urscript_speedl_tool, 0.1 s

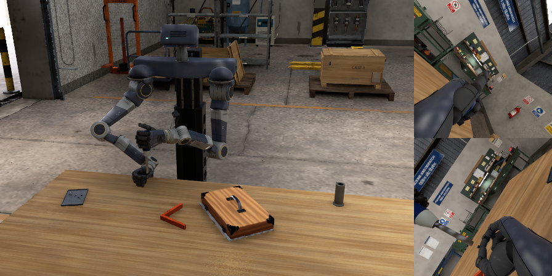R -273 831 1695, 56 -12 -82, -83 0 -56, 0, tips 19 40 106, 20 50 108, 6 45 63, -10 43 56, -22 42 51. L -326 618 1700, -99 -12 5, 3 11 99, 0, tips 64 -96 79, 21 -40 76, 5 -38 76, -11 -36 74, -29 -46 76. Base. Camera 946, 0 35 93, 100 1 0

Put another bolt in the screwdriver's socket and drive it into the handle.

speedl(in_tool([0.000, 0.000, 0.000, 0.00, 0.00, 0.00]), a=5) # right
rq_move(255) # right
set_thumb([0.000, 0.000, 0.000]) # right
set_index([0.000, 0.000, 0.000]) # right
set_middle([0.000, 0.000, 0.000]) # right
set_ring([0.000, 0.000, 0.000]) # right
set_little([0.000, 0.000, 0.000]) # right
speedl(in_tool([-0.015, 0.010, 0.002, 0.00, 0.00, 0.00]), a=5) # left
rq_move(255) # left
set_thumb([0.000, 0.000, 0.000]) # left
set_index([0.000, 0.000, 0.000]) # left
set_middle([0.000, 0.000, 0.000]) # left
set_ring([0.000, 0.000, 0.000]) # left
set_little([0.000, 0.000, 0.000]) # left
set_base([0.000, 0.000, 0.00])
